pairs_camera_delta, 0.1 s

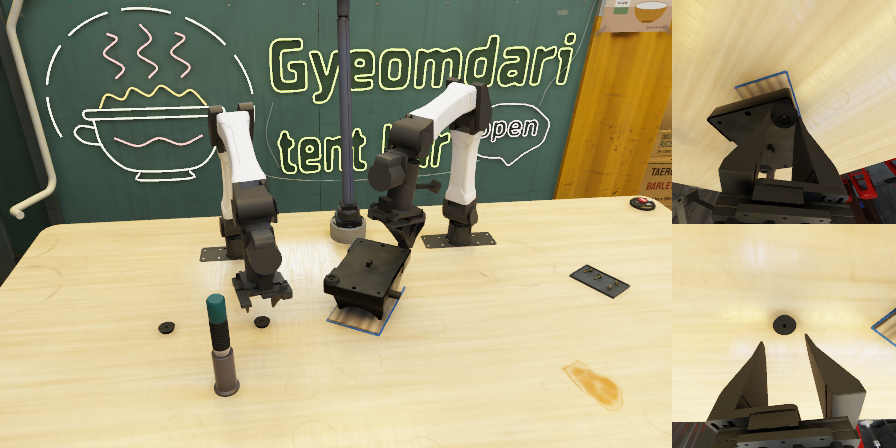R -163 172 1130, 3 92 39, 94 -16 30, 52. L 158 37 1205, -12 91 39, 60 38 -70, 33. Camera 761, 1 -87 -49

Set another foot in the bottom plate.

R: position x=-1 y=+4 z=+1 rotation rx=+0.2 ry=+0.9 rz=+0.5 | L: position x=-1 y=+4 z=+5 rotation rx=+1.3 ry=+1.4 rz=-0.5 grip=-4
